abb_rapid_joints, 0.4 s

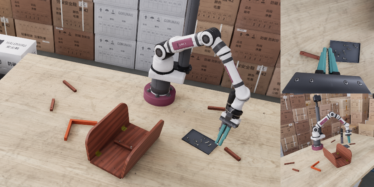R joints -59 49 88 -47 57 -90, 318 338 59, 33 -21 -92, -42 -91 6, 6. Camera 1606 226 1195, -79 -16 -59, -25 97 7
MoveAbsJ [-58.6,48.5,88.4,-46.7,56.5,-90.0], vmax, fine, tool0;
g_MoveTo 5.9;

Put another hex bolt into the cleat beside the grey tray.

MoveAbsJ [-71.9,65.1,68.2,-78.2,84.0,-75.6], vmax, fine, tool0;
g_MoveTo 0.1;
